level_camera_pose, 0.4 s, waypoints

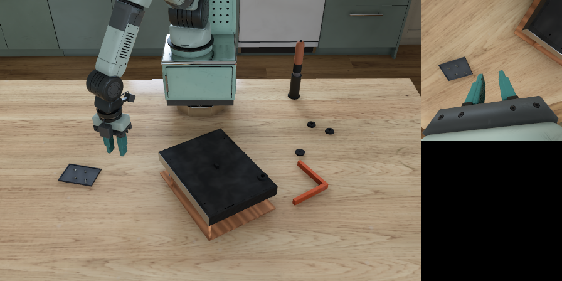R -286 886 1022, 0 100 0, 94 0 -34, 32. Camera 1033, -1 64 77, 100 1 0
R429722506500600500594500466032

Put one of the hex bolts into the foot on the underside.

R406723509500600500584500446035
